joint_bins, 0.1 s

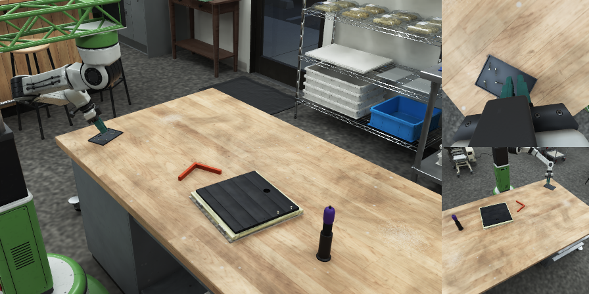R joints -126 75 117 83 -106 -55 82, 488 418 59, 37 -22 -90, -51 -86 0, 11. Torso joints 467. Base. Camera -331 -1471 1077, 55 68 -49, 77 -63 -1

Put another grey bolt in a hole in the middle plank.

124 119 124 118 119 122 145 30 128 128 128 128
